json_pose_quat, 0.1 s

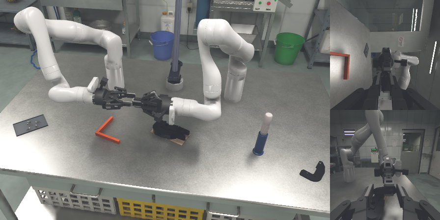R 440 -143 221, 0 100 0, 100 0 0, 49. L 450 -99 216, 0 -100 1, 0 1 100, 16. Camera 1390 157 978, -76 -12 -64, -15 99 0
{"right": {"position": [0.440, -0.143, 0.221], "rotation": [0.500, -0.501, -0.499, -0.500], "gripper": 0.049}, "left": {"position": [0.450, -0.099, 0.216], "rotation": [0.709, 0.705, -0.002, 0.001], "gripper": 0.016}}

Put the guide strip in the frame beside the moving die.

{"right": {"position": [0.441, -0.143, 0.221], "rotation": [0.499, -0.502, -0.499, -0.500], "gripper": 0.039}, "left": {"gripper": 0.032}}
